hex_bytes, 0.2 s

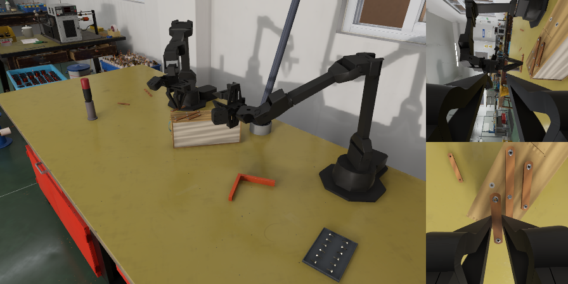R -138 495 1132, 7 100 -3, 71 -7 -70, 12. L 9 406 1003, -67 2 74, 2 100 0, 26. Camera 664, 0 50 86, 100 -1 0

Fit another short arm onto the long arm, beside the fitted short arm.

7F57CF86188379682DE078008008008008008009AC
